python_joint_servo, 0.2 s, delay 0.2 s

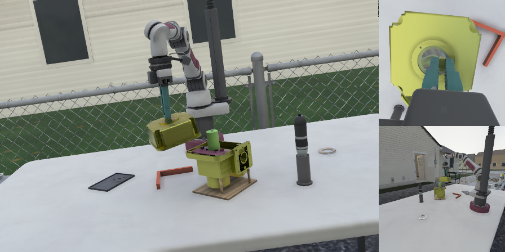R joints 11 45 45 -37 109 25, 501 -109 1026, -2 -3 -100, -95 -30 3, 8. Camera 1689 -28 1258, -97 -2 -23, 2 99 -14
arm.servo_j([0.199, 0.785, 0.791, -0.651, 1.909, 0.444])
arm.gripper.move(0.008)

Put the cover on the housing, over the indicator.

arm.servo_j([0.096, 0.780, 0.732, -0.756, 2.056, 0.819])
arm.gripper.move(0.000)
